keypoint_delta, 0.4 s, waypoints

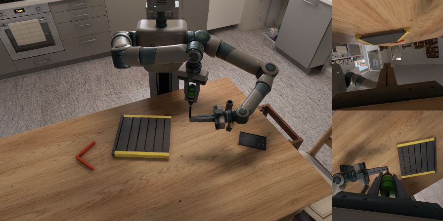R 107 801 876, 0 100 1, -93 0 38, 37. L 118 948 877, -99 11 3, -3 0 -100, 1. Base. Camera 1114, -1 71 71, 100 2 0

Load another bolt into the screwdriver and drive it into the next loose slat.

R500500500491500504509500496 L500500500499501486500500514 B500500500
